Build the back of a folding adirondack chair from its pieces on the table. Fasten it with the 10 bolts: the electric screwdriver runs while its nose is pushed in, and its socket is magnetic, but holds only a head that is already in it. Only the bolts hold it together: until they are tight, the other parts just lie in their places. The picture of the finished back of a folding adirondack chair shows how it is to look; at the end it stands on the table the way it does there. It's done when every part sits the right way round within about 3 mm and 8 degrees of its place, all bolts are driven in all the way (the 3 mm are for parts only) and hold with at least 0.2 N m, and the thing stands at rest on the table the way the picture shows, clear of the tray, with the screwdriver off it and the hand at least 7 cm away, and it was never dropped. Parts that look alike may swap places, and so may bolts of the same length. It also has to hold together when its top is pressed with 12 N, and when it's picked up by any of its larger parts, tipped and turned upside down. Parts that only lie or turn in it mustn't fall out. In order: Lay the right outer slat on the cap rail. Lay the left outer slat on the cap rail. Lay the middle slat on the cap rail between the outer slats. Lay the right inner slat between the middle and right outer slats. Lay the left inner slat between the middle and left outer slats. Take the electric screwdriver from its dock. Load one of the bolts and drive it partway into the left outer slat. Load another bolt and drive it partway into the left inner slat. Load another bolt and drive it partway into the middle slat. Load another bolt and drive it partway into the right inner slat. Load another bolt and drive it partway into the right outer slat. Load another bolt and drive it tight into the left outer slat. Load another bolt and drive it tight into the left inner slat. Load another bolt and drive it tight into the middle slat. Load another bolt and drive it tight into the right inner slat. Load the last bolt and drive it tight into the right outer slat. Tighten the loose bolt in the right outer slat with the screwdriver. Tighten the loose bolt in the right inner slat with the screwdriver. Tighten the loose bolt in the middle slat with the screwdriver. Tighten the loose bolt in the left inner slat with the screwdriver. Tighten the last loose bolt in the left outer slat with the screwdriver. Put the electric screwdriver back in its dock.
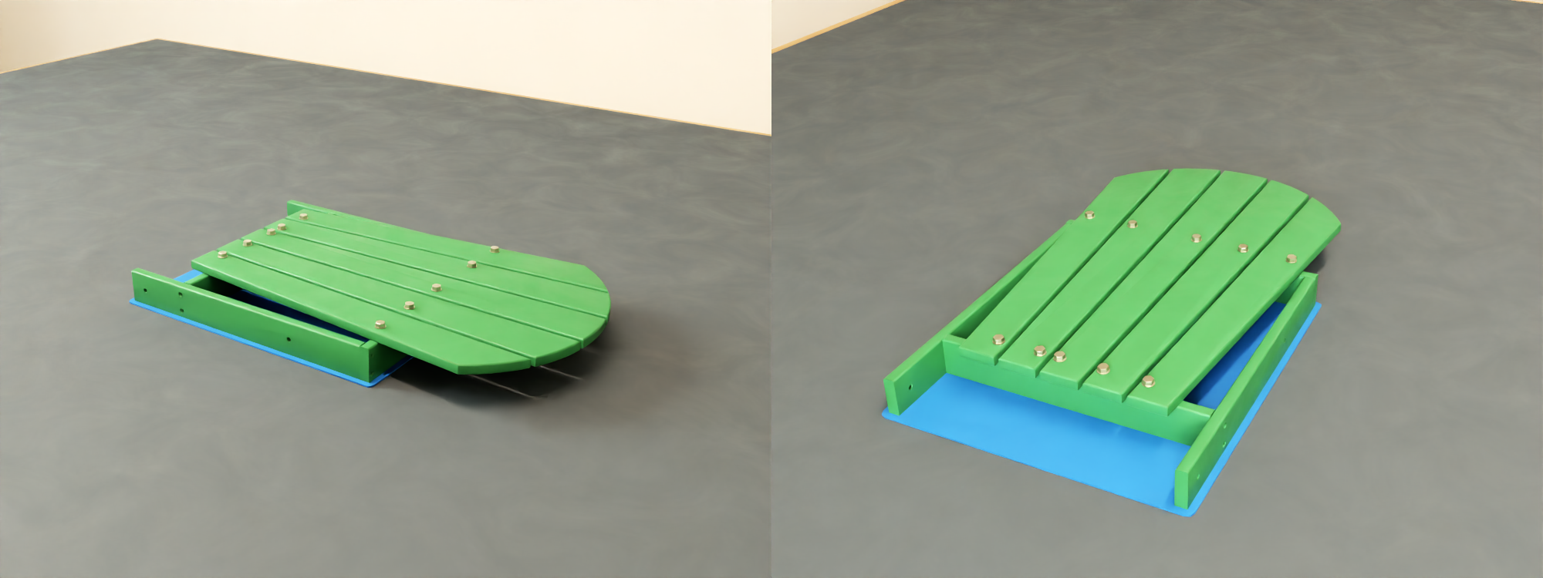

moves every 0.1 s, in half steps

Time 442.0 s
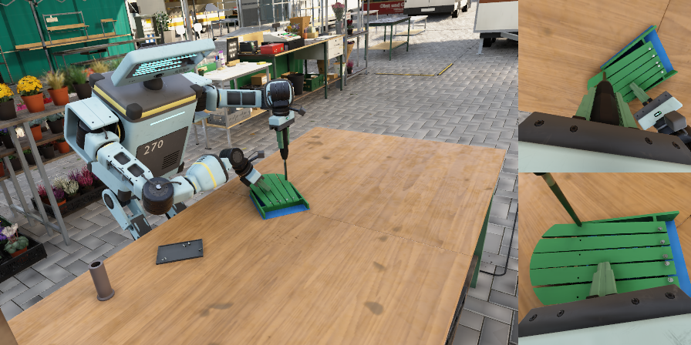C525 R493678581556579526542500409000e405643515 L511641599501600500442500419032e502610672

Le497526489
hold
hold
hold
hold
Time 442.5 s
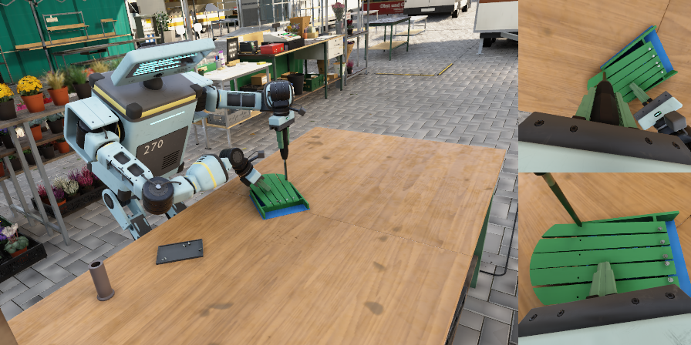C525 R493678581556579526542500409000e405643515 L511641599501600500442500419032e501613671

L501502501
L504504501
L506506503
L504506501
hold
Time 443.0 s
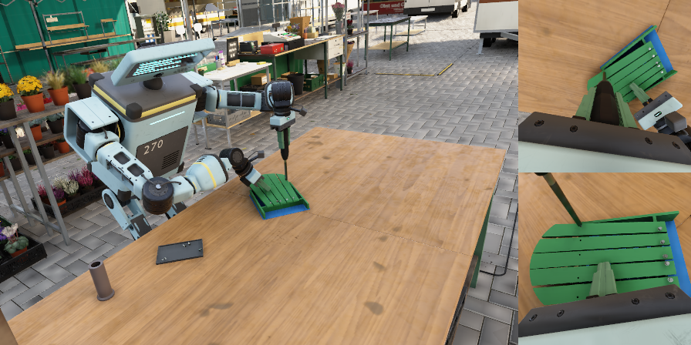C525 R493678581556578526542500409000e405643515 L512641599500600499442499419032e501614671

L501506501
hold
hold
L503506500
hold
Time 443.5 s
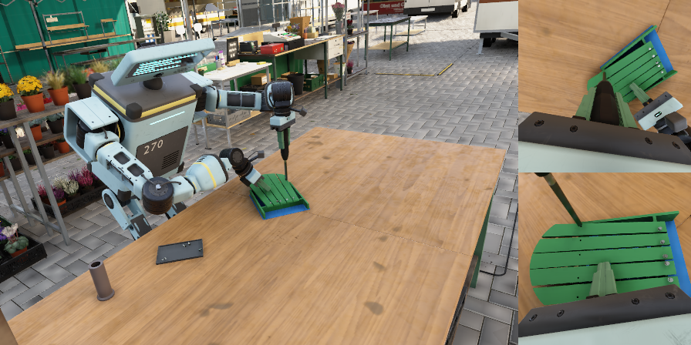C525 R493678581556578526542500409000e405643515 L512642599500600499442499419032e501614671

hold
L501506501
L501508501
hold
hold
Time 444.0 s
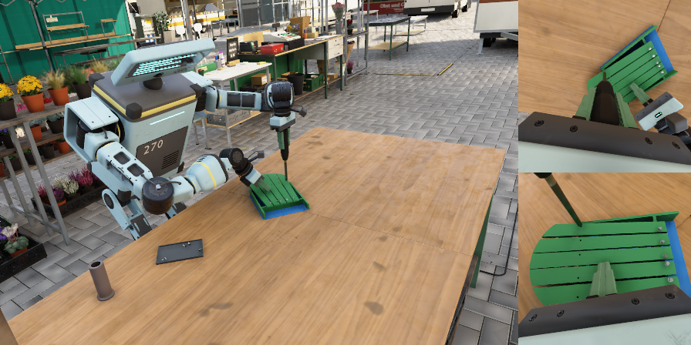C525 R493678581556578526542500409000e405643515 L512642599500600499442499419032e501614671

hold
hold
hold
hold
L503508500
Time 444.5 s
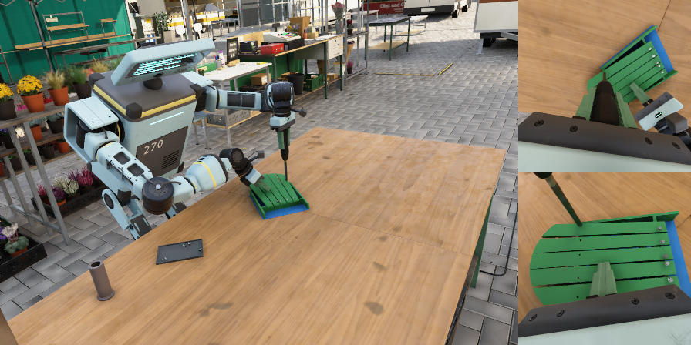C525 R493678581556578526542500409000e405643515 L512642599500600499442499419032e501614671

hold
hold
L501506501
hold
hold
